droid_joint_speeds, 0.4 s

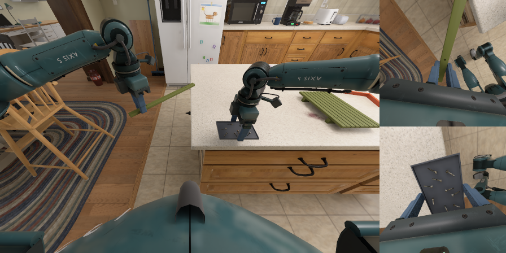R joints 111 41 -116 103 -78 76 147, 461 -186 82, 1 -1 -100, -100 0 -1, 96. L joints 96 39 -80 97 -84 103 13, 471 171 172, 0 0 -100, -71 -70 0, 17. Torso joints 268. Base. Head 0 45. Camera 111 0 438, 71 0 -71, 0 -100 0

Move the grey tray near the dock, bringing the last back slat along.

[0.00, 0.01, 0.00, 0.00, 0.00, 0.00, 0.00, 0.22, 0.00, 0.00, 0.00, 0.00, 0.00, 0.00, 0.00, 1.00, 0.000, 0.022, -0.063, -0.001, 0.00, 0.00]
